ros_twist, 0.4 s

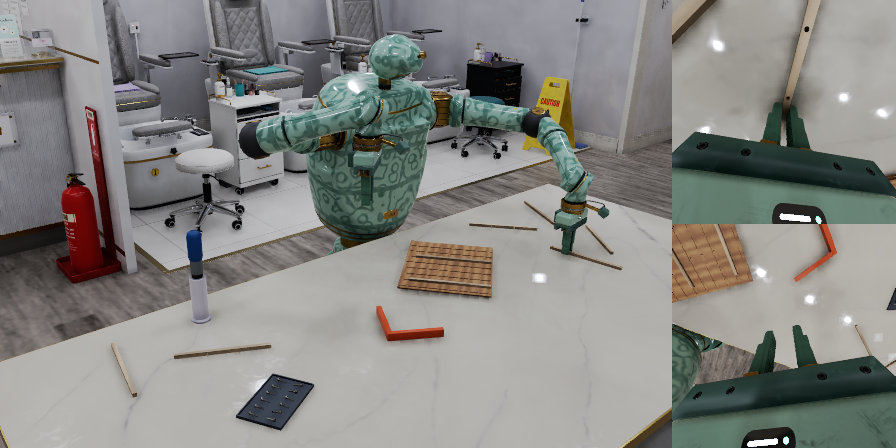R 465 -360 281, 0 0 -100, 64 -77 0, 25. L 600 293 13, 0 0 -100, 15 -99 0, 9. Base. Camera 1597 -1322 816, -74 56 -38, 61 79 0

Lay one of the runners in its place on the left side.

right_twist: {linear: {x: 0.019, y: 0.066, z: -0.029}, angular: {x: 0.40, y: 0.10, z: -1.00}}
right_gripper: {position: 0.026}
left_twist: {linear: {x: -0.008, y: -0.022, z: 0.061}, angular: {x: 0.00, y: 0.00, z: 0.00}}
left_gripper: {position: 0.000}
cmd_vel: {linear: {x: 0.000, y: 0.000}, angular: {z: 0.000}}
